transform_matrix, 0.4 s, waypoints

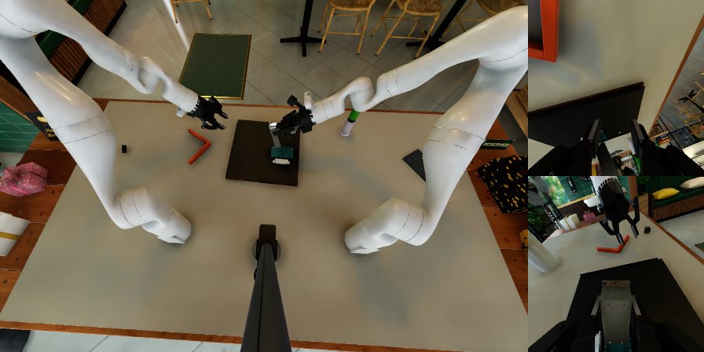R 444 -23 141, -6 85 -53, 96 -9 -26, 35. L 496 212 112, 15 -59 -79, 95 -13 28, 41. Camera -98 3 805, 45 2 -89, 5 -100 0
right matrix: 0.271 0.961 -0.064 0.444 0.523 -0.091 0.847 -0.023 0.808 -0.263 -0.527 0.141; gripper: 0.035
left matrix: 0.271 0.951 0.151 0.496 0.797 -0.133 -0.589 0.212 -0.540 0.280 -0.794 0.112; gripper: 0.041

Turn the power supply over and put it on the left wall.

right matrix: 0.204 0.978 -0.053 0.471 0.777 -0.128 0.616 -0.022 0.596 -0.167 -0.786 0.124; gripper: 0.025
left matrix: 0.480 0.851 0.213 0.544 0.871 -0.432 -0.234 0.281 -0.107 0.298 -0.948 0.099
